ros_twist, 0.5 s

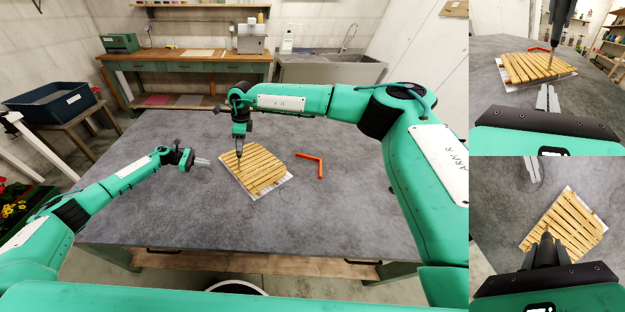R 637 9 185, 0 0 -100, 100 -7 0, 34. L 644 158 60, 0 -98 -19, -100 0 0, 2. Base. Camera 137 6 599, 72 4 -69, 5 -100 0

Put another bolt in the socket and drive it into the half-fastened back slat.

right_twist: {linear: {x: 0.000, y: 0.000, z: 0.000}, angular: {x: 0.00, y: 0.00, z: 0.00}}
right_gripper: {position: 0.025}
left_twist: {linear: {x: 0.000, y: 0.000, z: 0.000}, angular: {x: 0.00, y: 0.00, z: 0.00}}
left_gripper: {position: 0.000}
cmd_vel: {linear: {x: 0.000, y: 0.000}, angular: {z: 0.000}}
